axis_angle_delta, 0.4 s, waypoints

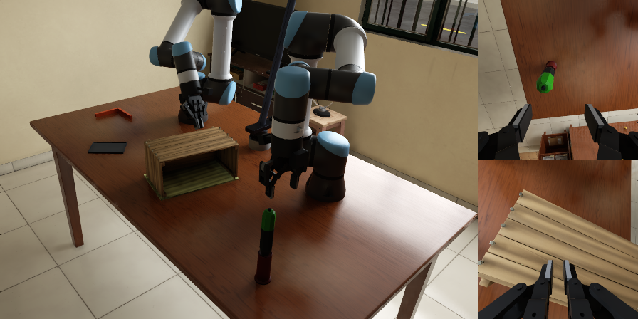R 353 9 978, 10 48 -87, 96 17 20, 14. L 538 601 1069, -1 1 -100, -99 12 1, 71. Camera 1224 1163 1638, -60 -63 -49, -74 67 4

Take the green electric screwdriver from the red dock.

right position: 2.8 -3.5 0.1; rotation: 0.61 0.41 -0.67 22.8
left position: 2.6 -1.7 -1.6; rotation: -0.07 -0.04 -1.00 8.1
